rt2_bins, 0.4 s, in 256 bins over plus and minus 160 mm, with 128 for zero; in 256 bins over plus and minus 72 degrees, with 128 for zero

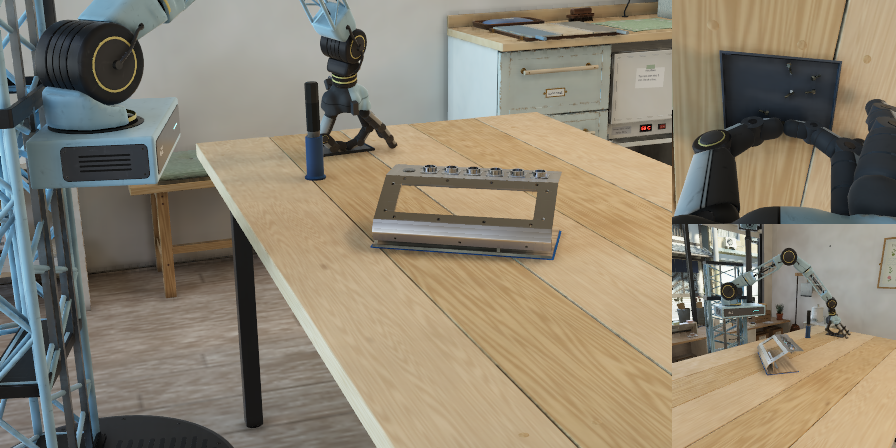R 520 693 12, 1 27 -96, 94 32 10, 0, tips 0 -13 158, 30 110 168, 0 9 160, -30 110 168. Camera 408 -1680 579, 3 95 -31, 100 -4 -3

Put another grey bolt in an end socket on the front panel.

0 129 127 130 128 128 128 255 128 128 128 128 128 128 128 128 128 128 128 128
